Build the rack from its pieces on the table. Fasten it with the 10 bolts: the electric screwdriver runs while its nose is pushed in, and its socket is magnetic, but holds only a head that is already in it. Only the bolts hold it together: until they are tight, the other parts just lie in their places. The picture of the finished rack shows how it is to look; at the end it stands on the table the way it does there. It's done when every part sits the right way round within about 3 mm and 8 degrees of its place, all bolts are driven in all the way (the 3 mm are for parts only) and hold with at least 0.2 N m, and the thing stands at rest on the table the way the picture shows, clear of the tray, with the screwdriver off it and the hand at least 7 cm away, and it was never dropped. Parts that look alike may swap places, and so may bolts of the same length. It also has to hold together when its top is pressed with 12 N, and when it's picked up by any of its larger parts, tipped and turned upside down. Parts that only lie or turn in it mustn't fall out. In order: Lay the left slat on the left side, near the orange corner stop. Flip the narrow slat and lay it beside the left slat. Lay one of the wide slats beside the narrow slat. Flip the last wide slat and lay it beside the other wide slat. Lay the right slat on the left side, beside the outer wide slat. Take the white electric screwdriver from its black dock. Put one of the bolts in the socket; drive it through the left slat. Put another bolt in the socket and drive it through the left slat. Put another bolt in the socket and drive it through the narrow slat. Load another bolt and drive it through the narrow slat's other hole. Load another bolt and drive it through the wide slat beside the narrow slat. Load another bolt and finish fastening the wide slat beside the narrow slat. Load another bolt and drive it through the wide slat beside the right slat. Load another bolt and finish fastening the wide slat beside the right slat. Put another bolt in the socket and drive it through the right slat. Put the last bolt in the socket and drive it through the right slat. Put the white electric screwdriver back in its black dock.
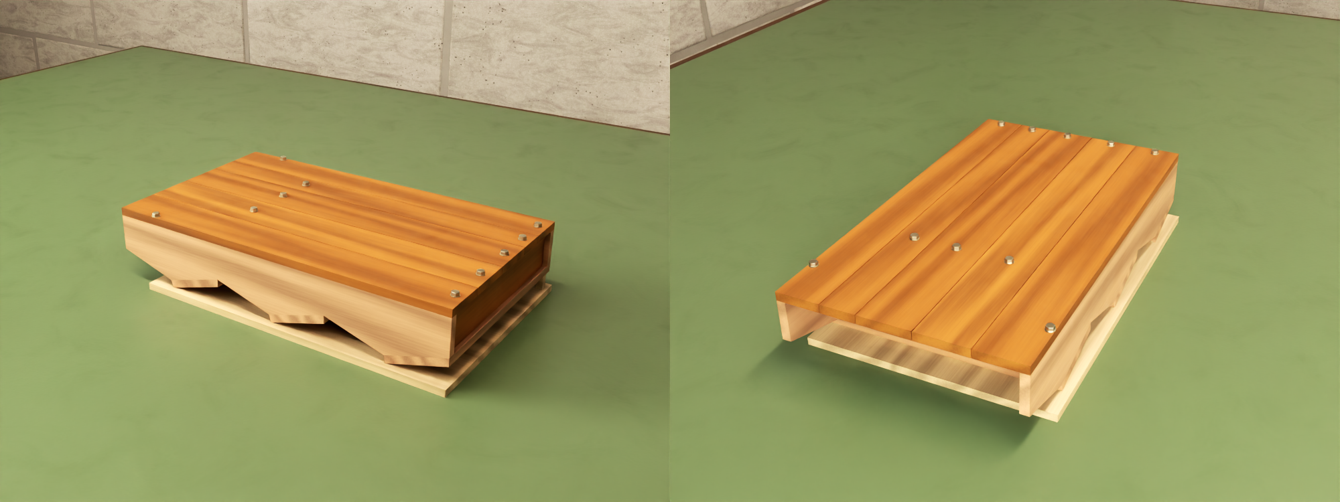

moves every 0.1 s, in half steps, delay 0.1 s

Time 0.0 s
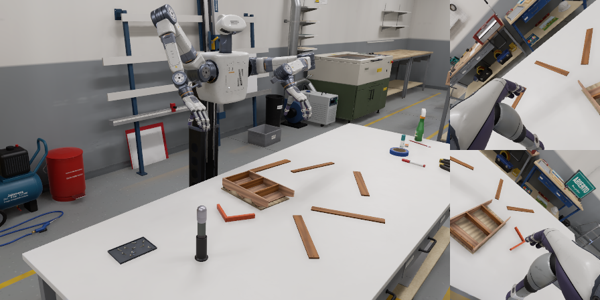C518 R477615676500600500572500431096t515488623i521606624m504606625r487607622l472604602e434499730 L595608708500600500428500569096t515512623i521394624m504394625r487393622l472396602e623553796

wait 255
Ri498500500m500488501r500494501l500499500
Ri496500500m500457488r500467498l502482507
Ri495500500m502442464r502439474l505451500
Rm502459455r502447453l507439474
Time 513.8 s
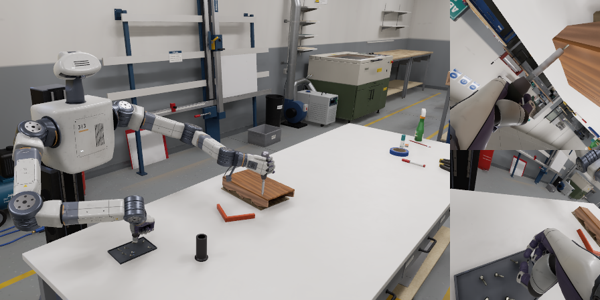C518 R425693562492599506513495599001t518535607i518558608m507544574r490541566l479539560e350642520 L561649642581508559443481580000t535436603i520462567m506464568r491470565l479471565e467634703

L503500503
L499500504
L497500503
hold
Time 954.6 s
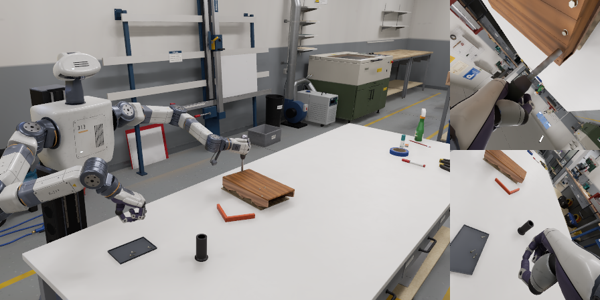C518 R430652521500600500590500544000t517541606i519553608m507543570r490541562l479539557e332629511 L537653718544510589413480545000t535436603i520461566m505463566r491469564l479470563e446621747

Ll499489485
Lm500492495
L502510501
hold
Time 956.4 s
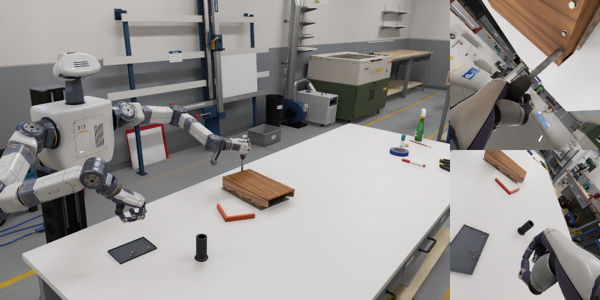C518 R430652521500600500590500544000t517541606i519553608m507543570r490541562l479539557e332629511 L537653718542511590412480543000t535436603i520461566m505463567r491469564l478470563e446622747

L498492501
L500492500
L500490500l500489484
L498488501
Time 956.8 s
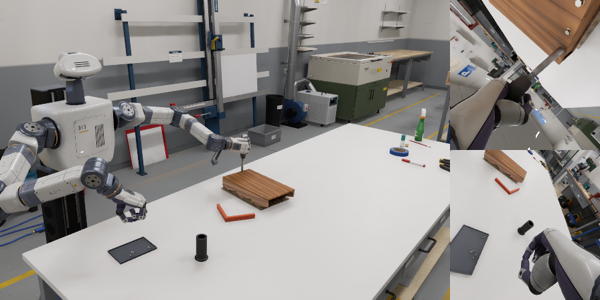C518 R430652521500600500590500544000t517541606i519553608m507543570r490541562l479539557e332629511 L537652718539511591411479540000t535436603i520461566m505463567r491468565l478470563e446622746

hold
L498494501
Lr498490491
L500498500
hold
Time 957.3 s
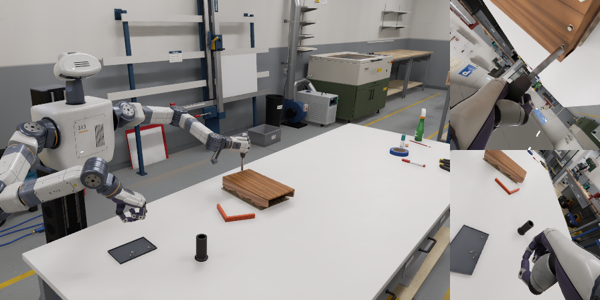C518 R430652521500600500590500544000t517541606i519553608m507543570r490541562l479539557e333629511 L536651718539510592411480540000t535436603i520461566m505463567r491469564l479470563e446622746

hold
hold
hold
Ll499489484
hold
hold
hold
hold
hold
hold
Li501494492
hold
Lr499490491
hold
hold
hold
Li500494492
hold
Lm500492493
hold
hold
hold
hold
hold
hold
hold
hold
Lm499492494
hold
hold
hold
hold
hold
Li500494492m500492494l499489485
Lr498490491
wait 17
Lr499489491
hold
hold
hold
hold
hold
R495502504500506500500t500499500i500501500 L500494500
R490502509500514500500t500497500i500503500m500500502r500500502l500500502 L500488500i500494491
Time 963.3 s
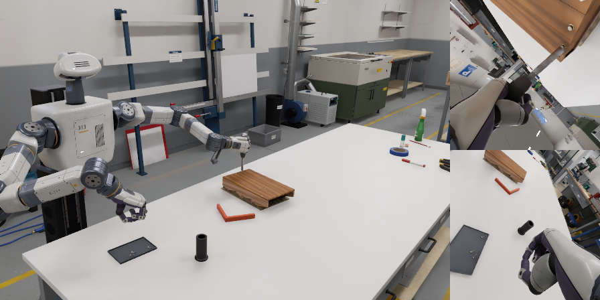C518 R430652521500600500590500544000t517541606i519553608m507543570r490541562l479539557e332629511 L536651718539510592411480540000t535436603i520461566m506463566r491469564l478470563e446622746

R482506518500528500500t500495501i499505500 L499476496
R475510528501540502500m500500502r500500502 L495466489
R467514537501552502500m500500502r500500502l500500502 L488456474
R462514542503562503500i500501500m500500502r500499501 L484450459
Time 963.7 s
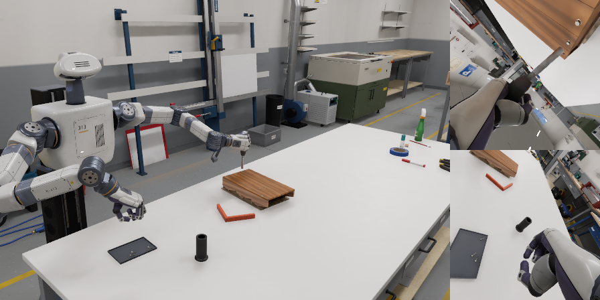C518 R427653524500600500596500528000t517537606i518557608m507543572r490541565l479539558e327629511 L536647718539510592411480540000t535436603i520461566m506463566r491469564l478470563e447621747

R462516540504566505500r500499501l500500501 L478448438
R463520538507568508500 L473448420
R468526532512568511500 L467448410
R471530529516568512500 L464446406l499489484e542530436
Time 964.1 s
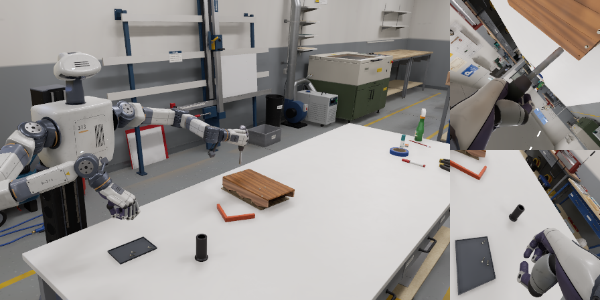C518 R420657532497600503599503486000t517536607i518558608m507543574r490540566l479539560e321629511 L532637707539510591411480541000t535436603i520461566m506463566r491469564l478470563e450625742

R474530526518564511500 L464446404
R475528522519558509500 L468448403500502500500i500494492
R480524518517548508500e505508503 L467456401498512501500
R487518512512536507500 L465462400498522501500
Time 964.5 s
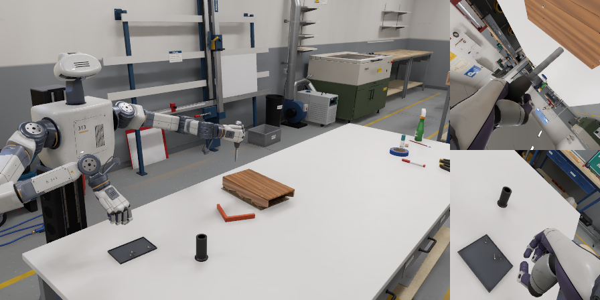C518 R414663538494598519581516443000t517536607i518558608m507543574r490540566l479539560e322633512 L525626686541510591411480542000t535436603i520461566m506463566r491469564l478470563e460631725

R492510509507520504500 L461472403500534500500
R495506506504510501500 L457480402500542500500
L456484405500548500500
L456484405498552501500
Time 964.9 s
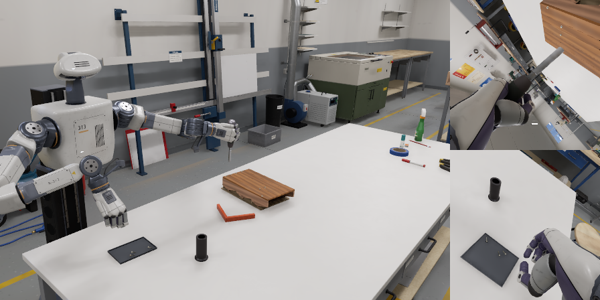C518 R413665540495597524572520434000t517536607i518558608m507543574r490540566l479539560e322633513 L519621668558510581422480559000t535436603i520461566m506463566r491469564l478470563e462632720

L455484403498554501500
L453486403498554501500e504498493
L453488403500556500500
L458488406500556500500m499492494
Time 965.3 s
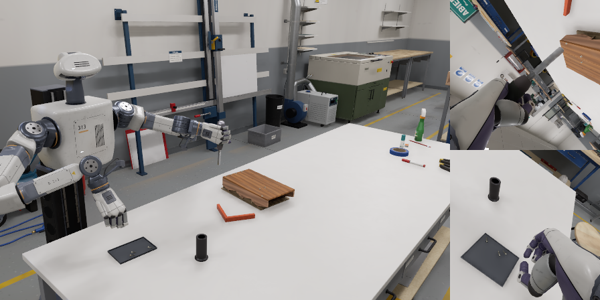C518 R413665540495597524572520434000t517536607i518558608m507543574r490540566l479539560e322633513 L511618648582510556447480582000t535436603i520461566m506463566r491469564l478470563e463633717

L460488405498556501500
L462486405498554501500
L459486404498556501500
L460486405498556501500r498490492
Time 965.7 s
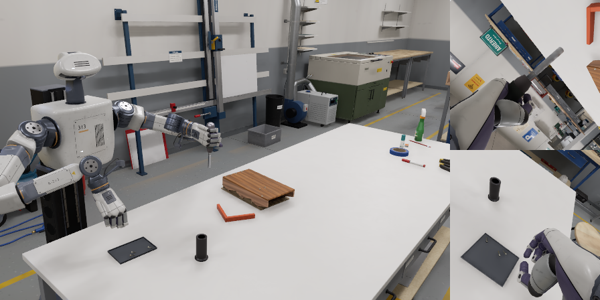C518 R413665540495597524572520434000t517536607i518558608m507543574r490540566l479539560e322633513 L504616628597509522480480596000t535436603i520461566m505463566r491469564l478470563e464633714

L459486404498556501500
L463486402498556501500m500492494l500489484
L467490410498552501500
L473494422499546502500
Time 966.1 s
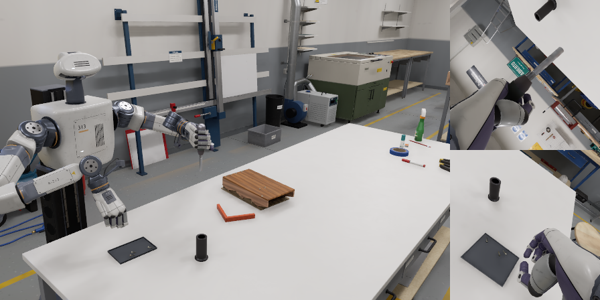C518 R413665540495597524572520434000t517536607i518558608m507543574r490540566l479539560e322633513 L496613608599509486515480597000t535436603i520461566m505463566r491469564l478470563e465633711

L479496444499534502500
L489494462501524502500
L494496479500514500500
hold
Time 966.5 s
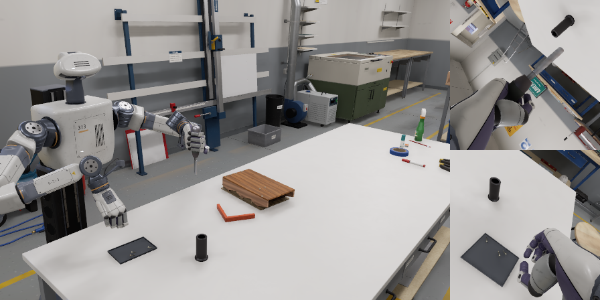C518 R413665540495597524572520434000t517536607i518558608m507543574r490540566l479539560e322633513 L491612594592509462539480590000t535436603i520461566m505463566r491469564l479470563e466632708

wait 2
L500500500501500502500r499490491
L500500500i501494492l499489485
hold
L500498500501500502500
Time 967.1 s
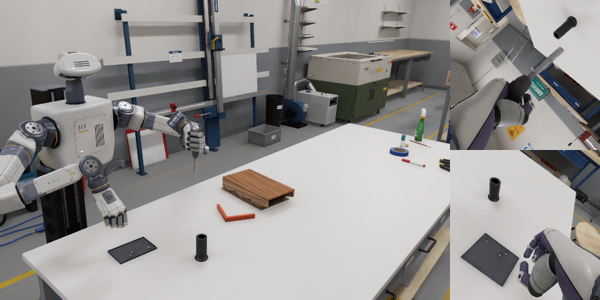C518 R413665540495597524572520434000t517536607i518558608m507543574r490540566l479539560e322633513 L491612593591508460541481589000t535436603i520461566m505463566r491469564l479470563e466632708

B500501499
Li500494492 B501509492
B504524479
B507540465
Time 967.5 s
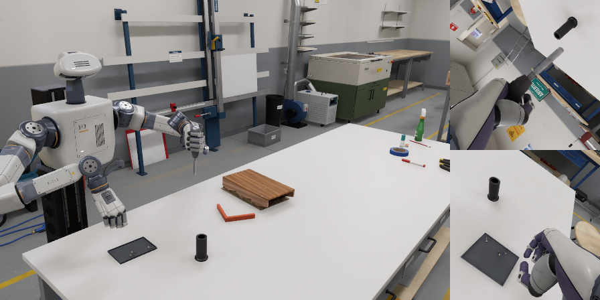C518 R412665541496597524571520432000t517536607i518558608m507543574r490540566l479539560e321633516 L491612591590509458543480588000t535436603i520461566m505463566r491469564l479470563e471632707

B508550457
L506502507 B506553455
B503547460
Lr498490491 B502534471
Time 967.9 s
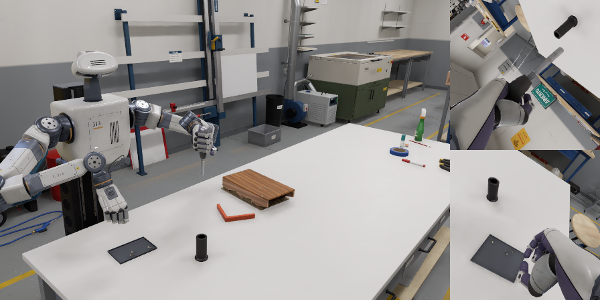C518 R413665548498597524563520425000t517536607i518558608m507543574r490540566l479539560e320633530 L499613590585509448552481583000t535436603i520461566m505463566r491469564l479470563e486632707

B501516485
R496502495
hold
hold
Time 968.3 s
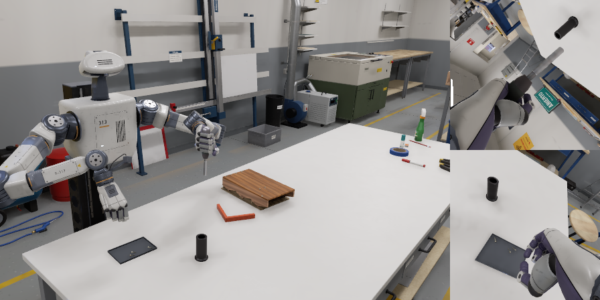C518 R413665550499597524559520422000t517536607i518558608m507543574r490540566l479539560e319633539 L499612589583509445556481581000t535436603i520461566m505463566r491469564l478470563e495632706

hold
hold
hold
hold
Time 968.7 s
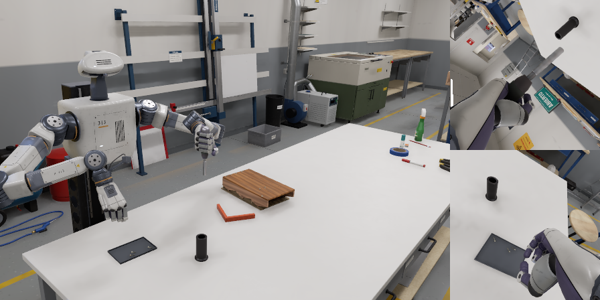C518 R413665550499597524560520422000t517536607i518558608m507543574r490540566l479539560e319633539 L499612589583509445556481581000t535436603i520461566m505463566r491469564l478470563e495632706

hold
hold
hold
hold
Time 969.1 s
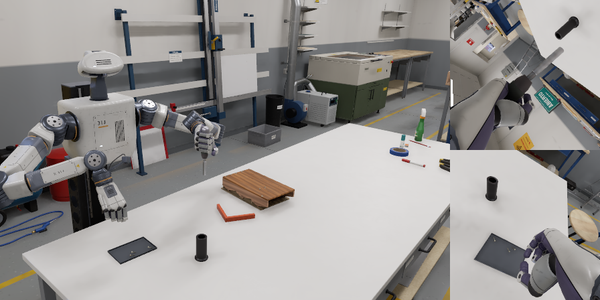C518 R412665550499597525560520422000t517536607i518558608m507543574r490540566l479539560e319633539 L499612589583509445556481581000t535436603i520461566m505463566r491469564l478470563e495632706

hold
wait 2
R500504500
R500516500
R500532500 Lr499489492
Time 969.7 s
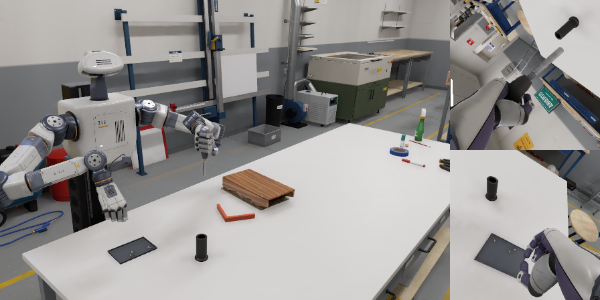C518 R413665550499597525560520422000t517536607i518558608m507543574r490540566l479539560e319633539 L499612589583509445556481581000t535436603i520461566m505463566r491469564l478470563e495632706

R502550499
R502560499t500490500i499510500
R500562500t499481503i497521502
R498556501t497478510i497523511
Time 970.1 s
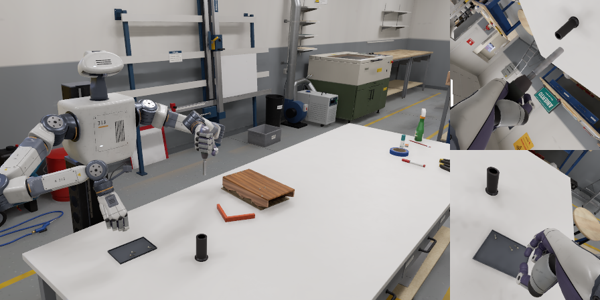C518 R413675550499597525560520422009t517530607i518565608m507543574r490540566l479539560e317636540 L499612589583509445556481581000t535436603i520461566m505463566r491468564l478470563e495632706

R498550501t497483510 Li500494493
R498540501i499508506
R498530501t499495503i500503502 Lm500492494r499490491
R498518501
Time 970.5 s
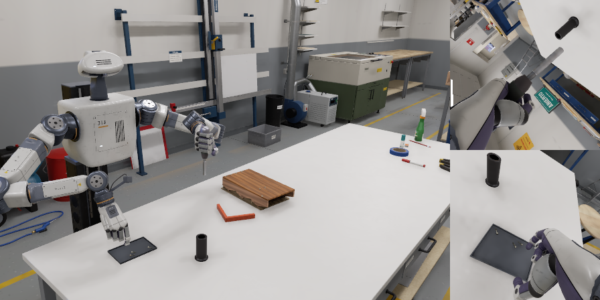C518 R413685550499597525560520422040t514509618i515585619m507543574r490540566l479539560e316640542 L499612589583509445556481581000t535436603i520461566m505463567r491468564l478470563e495632706

Rt501499500 Li500494492
Lr498490491
hold
hold
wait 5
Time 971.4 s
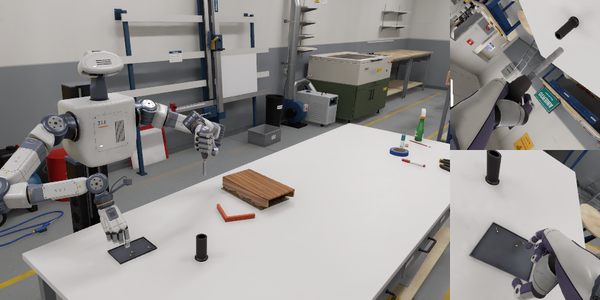C518 R412686550499597525560520422042t515508618i515586619m507543574r490540566l479539560e315641543 L499612589583509445556481581000t535436603i520461566m505463567r491469564l478470563e495632706

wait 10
Ll499489484
hold
hold
hold
Lm499492494r499490491
hold
R503500503
R507504510
R512510519
R515516529500498500500 Li501494491l500489484
R516518533
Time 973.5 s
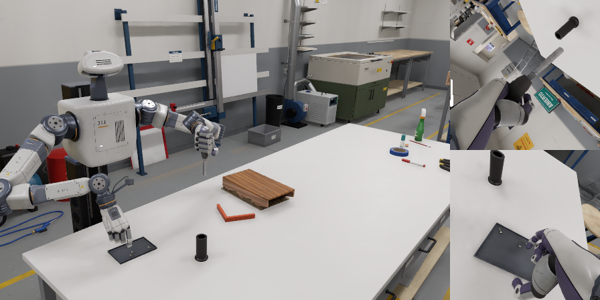C518 R414687553499597525560520422042t515508618i515586619m507543574r490540566l479539560e317642543 L499612589583509445556481581000t535436603i520461566m505463567r491469564l478470563e495632706

R512522528
R507522517
R504522507
R501514498 Li500494492
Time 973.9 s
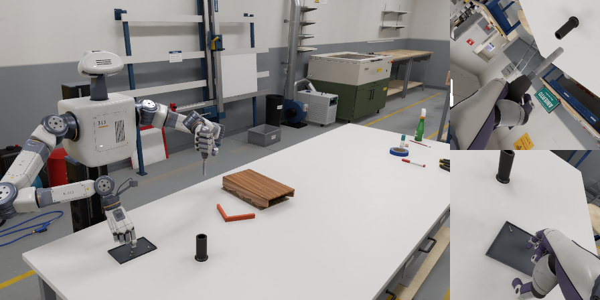C518 R416691557499597525560520423042t515508618i515586619m507543574r490540566l479539560e320646544 L499612589583509445556481581000t535436603i521461566m505463566r491469564l479470563e495632706

R499508488
R497502484
R499500482
R499498484 Lm500492494
